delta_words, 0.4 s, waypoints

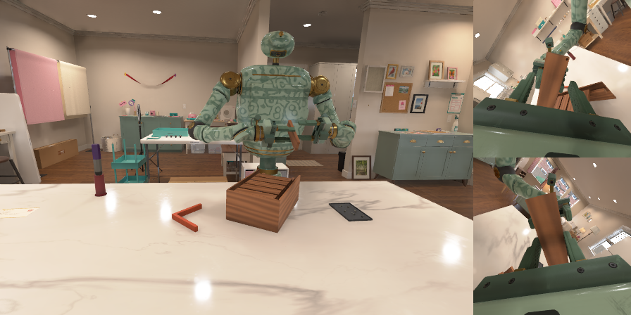R 227 126 989, 99 2 11, 7 -86 -50, 43. L 271 110 1017, -100 0 -9, -5 86 50, 64. Base. Camera 417, 1 23 97, 100 -2 0

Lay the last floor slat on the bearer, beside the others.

R left 16 down 27 away 5 tipnear 19 ccw 4 tipleft 15 close 10 L right 56 down 14 away 5 tipright 10 B500500500
